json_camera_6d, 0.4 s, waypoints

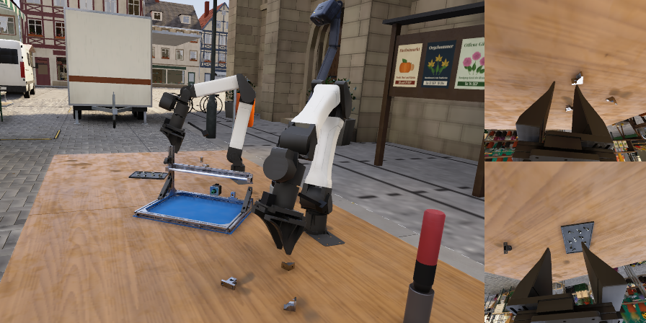R -282 -53 1555, -39 91 17, 6 21 -98, 56. L 100 201 839, -29 96 -2, 43 11 -90, 36. Camera 408, 5 -98 -21
{"right": {"position": [-0.282, -0.053, 1.555], "rotation": [0.920, 0.366, 0.139, 0.063, 0.211, -0.975], "gripper": 0.056}, "left": {"position": [0.100, 0.201, 0.839], "rotation": [0.854, 0.271, 0.444, 0.430, 0.112, -0.896], "gripper": 0.036}}

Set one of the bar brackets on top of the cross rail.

{"right": {"position": [-0.282, -0.053, 1.555], "rotation": [0.921, 0.365, 0.139, 0.064, 0.211, -0.975], "gripper": 0.056}, "left": {"position": [0.118, 0.205, 0.823], "rotation": [0.566, 0.457, 0.686, 0.694, 0.185, -0.696], "gripper": 0.036}}
